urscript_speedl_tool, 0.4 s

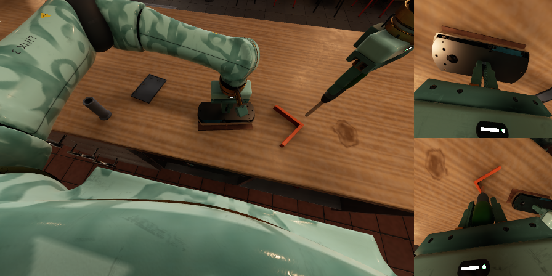R 334 259 260, 0 100 0, -90 0 -44, 35. L 68 406 299, 1 99 12, -100 1 0, 7. Base. Camera 485, 0 91 41, 100 0 0

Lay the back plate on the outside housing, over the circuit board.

speedl(in_tool([0.000, 0.000, 0.000, 0.00, 0.00, 0.00]), a=5) # right
rq_move(197) # right
speedl(in_tool([0.003, 0.001, 0.014, 0.00, -0.01, 0.00]), a=5) # left
rq_move(255) # left
set_base([0.000, 0.000, 0.000])
